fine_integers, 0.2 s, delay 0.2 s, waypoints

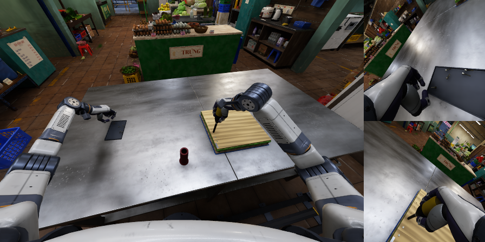R 540 -177 173, 1 6 -100, 97 26 3, 27, tips 16 24 124, 24 65 125, 6 66 125, -10 43 56, -22 42 51. L 653 455 27, 5 -4 -100, -78 62 -6, 3, tips 17 -34 106, 18 -60 108, 6 -43 74, -10 -41 66, -22 -39 59. Base. Head 0 48. Camera 128 0 599, 67 0 -74, 0 -100 0
54044,-17728,17290,-18945,-24696,-874,2696,1565,2379,12412,2353,6507,12539,618,6644,12540,-1013,4345,5582,-2165,4164,5101,65325,45479,2657,-13573,28024,-910,279,1728,-3376,10613,1807,-5977,10806,638,-4334,7433,-987,-4060,6575,-2162,-3870,5921,0,0,0,5,8367

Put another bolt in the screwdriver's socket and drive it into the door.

54125,-17719,16678,-18970,-24728,-597,1171,1759,5279,11415,2234,5306,12165,510,5415,12116,-1024,4356,5558,-2090,4079,5185,65350,45468,2630,-13575,28027,-906,261,1737,-3378,10703,1811,-5945,10801,625,-4340,7271,-988,-4069,6495,-2150,-3864,5917,7,-25,0,-87,8428
